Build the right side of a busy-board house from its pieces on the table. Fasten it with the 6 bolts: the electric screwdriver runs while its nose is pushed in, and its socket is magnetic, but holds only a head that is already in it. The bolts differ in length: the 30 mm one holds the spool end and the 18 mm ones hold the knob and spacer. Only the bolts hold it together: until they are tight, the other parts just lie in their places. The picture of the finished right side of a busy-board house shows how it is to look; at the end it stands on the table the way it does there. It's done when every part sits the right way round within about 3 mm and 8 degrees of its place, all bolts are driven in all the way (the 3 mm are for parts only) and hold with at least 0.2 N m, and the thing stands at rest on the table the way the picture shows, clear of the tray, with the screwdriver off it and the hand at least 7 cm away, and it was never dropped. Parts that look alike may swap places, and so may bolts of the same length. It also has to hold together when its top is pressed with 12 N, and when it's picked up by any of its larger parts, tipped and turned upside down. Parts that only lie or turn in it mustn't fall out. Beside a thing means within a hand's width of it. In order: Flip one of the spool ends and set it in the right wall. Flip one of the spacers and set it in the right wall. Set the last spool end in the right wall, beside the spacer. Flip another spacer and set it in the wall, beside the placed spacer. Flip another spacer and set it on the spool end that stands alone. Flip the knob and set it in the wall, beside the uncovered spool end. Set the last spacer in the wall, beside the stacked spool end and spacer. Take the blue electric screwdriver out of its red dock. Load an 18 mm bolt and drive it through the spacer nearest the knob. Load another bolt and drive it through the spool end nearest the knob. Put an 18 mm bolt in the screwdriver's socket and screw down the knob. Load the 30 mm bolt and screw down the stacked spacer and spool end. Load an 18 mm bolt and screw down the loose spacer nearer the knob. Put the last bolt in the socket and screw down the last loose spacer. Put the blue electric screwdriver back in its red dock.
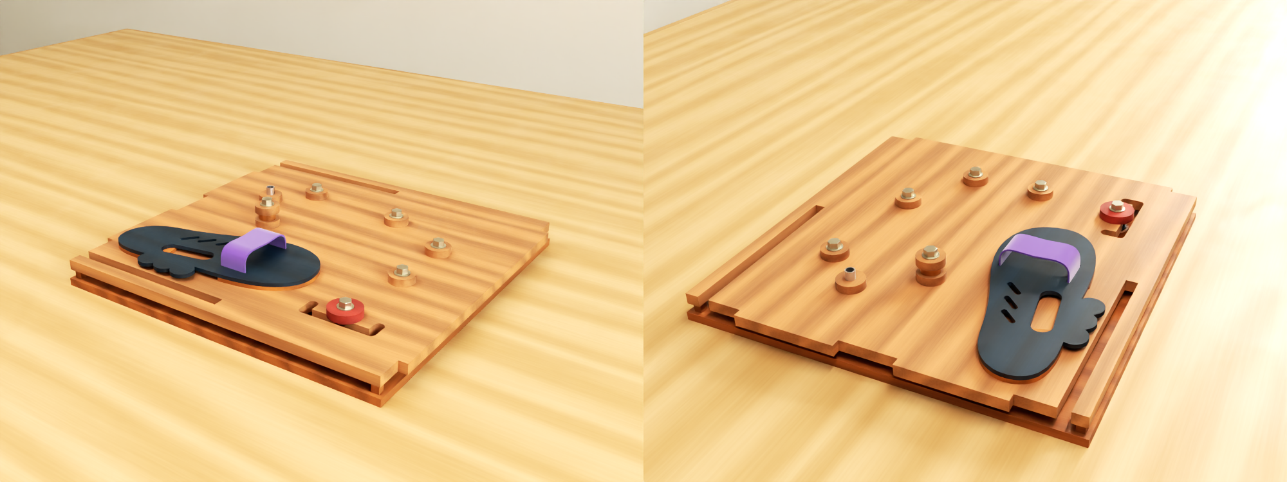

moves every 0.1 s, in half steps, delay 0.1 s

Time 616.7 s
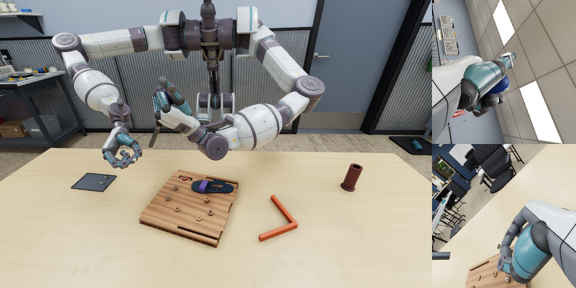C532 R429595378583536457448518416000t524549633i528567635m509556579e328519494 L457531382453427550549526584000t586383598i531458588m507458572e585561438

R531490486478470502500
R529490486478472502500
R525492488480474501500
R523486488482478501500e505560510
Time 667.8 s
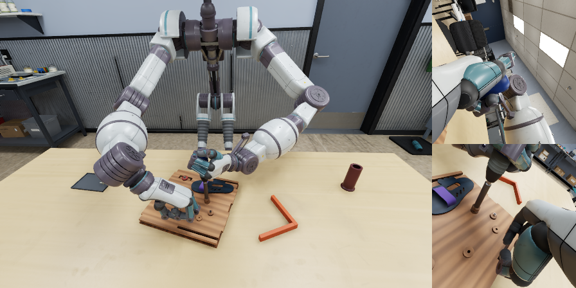C532 R468624343499600499600501493001t524542633i527574635m508554593e406568445 L470582369407463507506502600000t586383598i531458588m507458572e604577461

hold
hold
L502510500
hold
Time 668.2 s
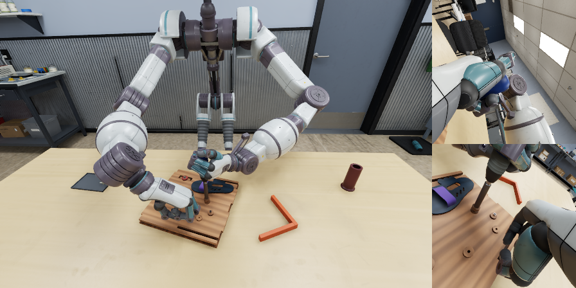C532 R468624343499600499600501493001t524542633i527574635m508554593e406568445 L470582369407463507506502600000t586383598i531458588m507458572e604577461

hold
hold
hold
L502508498
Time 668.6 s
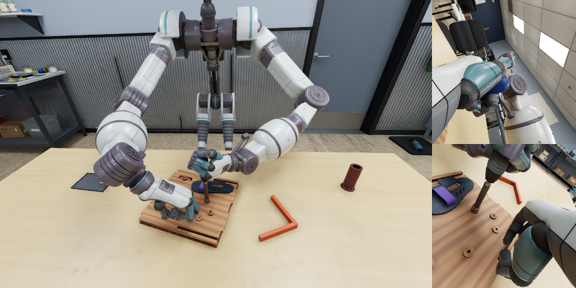C532 R468624343499600499600501493001t524542633i527574635m508554593e406568445 L470582369407463507506502600000t586383598i531458588m507458572e604577461

hold
L502510498
hold
hold
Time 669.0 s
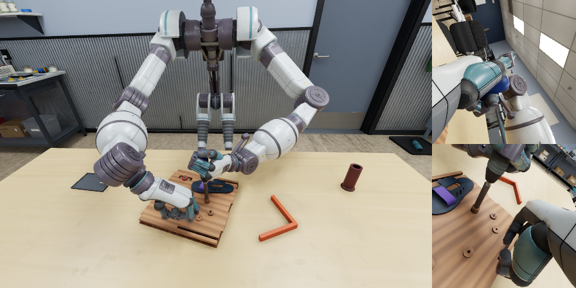C532 R468624343499600499600501493001t524542633i527574635m508554593e406568445 L471582369407463506506502600000t587384598i531458589m507458573e604578461

hold
hold
hold
L502510498
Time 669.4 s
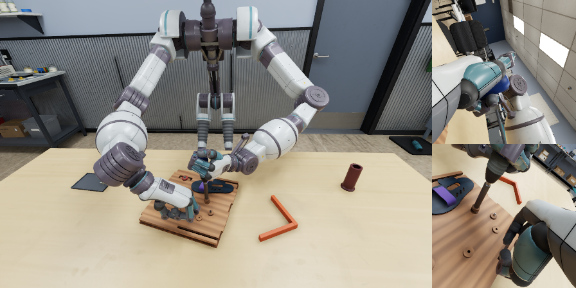C532 R468624343499600499600501493001t524542633i527574635m508554593e406568445 L471582369407464507506502600000t587383598i531458588m507458572e604577461

hold
hold
hold
hold
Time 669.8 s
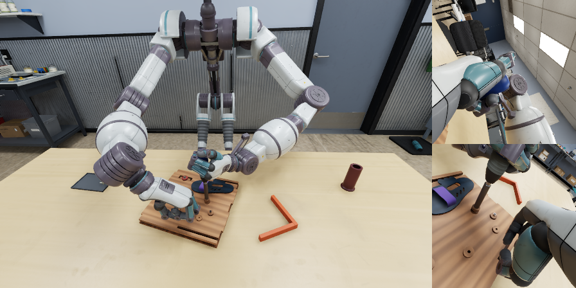C532 R468624343499600499600501493001t524542633i527574635m508554593e406568445 L471582369407464507506502600000t587383598i531458588m507458572e604577461

hold
hold
hold
hold
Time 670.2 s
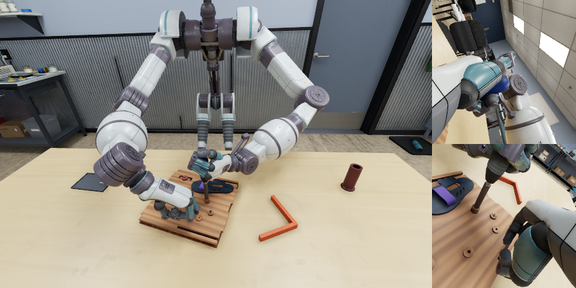C532 R468624343499600499600501493001t524542633i527574635m508554593e406568445 L470582369407464507506502600000t587383598i531458588m507458572e604577461

hold
hold
hold
hold
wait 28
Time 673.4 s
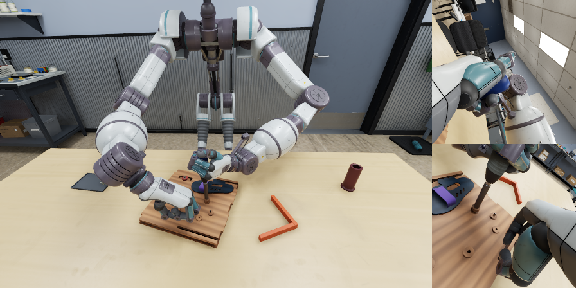C532 R468624343499600499600501493001t524542633i527574635m508554593e406568445 L471582369407464507506502600000t587383598i531458588m507458572e604577461

hold
hold
hold
hold
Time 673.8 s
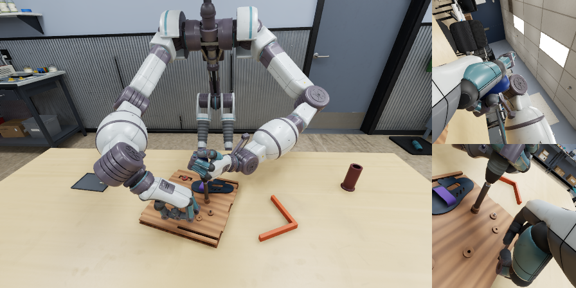C532 R468624343499600499600501493001t524542633i527574635m508554593e406568445 L471582369407464507506502600000t587383598i531458588m507458572e604577461

hold
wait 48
R500500498
R500484498 L502510500
R496468500500504500500 L504506502
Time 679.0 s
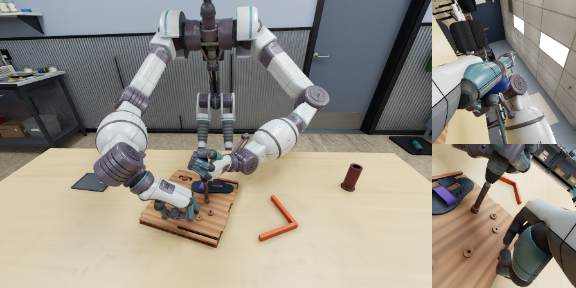C532 R468624343499600500600501493001t524542633i527574635m508554593e405567445 L470582369407464507506502600000t587383598i531458588m507458572e604577461

R479470512500514500500 L504480500
R458484525500524500500 L504450498
R446494532500532498500 L502432500
R442496534500534498500 L500428502
